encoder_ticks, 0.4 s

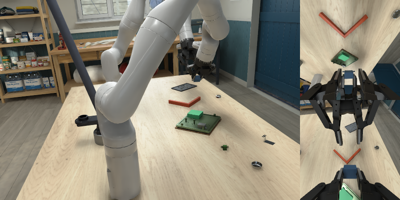R joints 18 40 -29 92 -28 29 70, 458 157 952, 0 64 -77, 100 -6 -5, 31. L joints 29 36 65 107 -58 89 -34, 462 256 971, 0 -55 -83, 100 0 0, 41. Camera 71 -945 1265, 12 93 -34, 99 -16 -7
2254,2500,1720,3095,1733,2382,2847,31,2374,2459,2783,3267,1391,3057,1663,41

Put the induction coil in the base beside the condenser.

2360,2435,1897,3124,1809,2479,2617,22,2523,2441,2878,3226,1504,2967,1537,41
